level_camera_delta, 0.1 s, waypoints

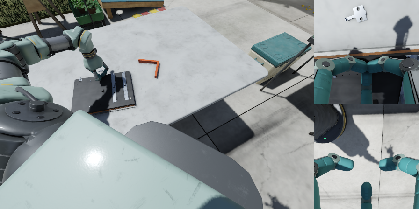R 479 343 71, 0 100 0, 100 0 -7, 43, tips 0 -30 133, 26 15 133, -25 14 133. L -323 589 542, 0 100 -1, 79 1 61, 0, tips 0 8 132, 7 -3 132, -7 -4 132. Base. Head 30 59. Camera 1373, 0 85 52, 100 0 0

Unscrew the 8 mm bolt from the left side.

R501500500500499500501t500500500i500500500m500500500 L500500500500385502499t500498499i495502497m503503497 E499500
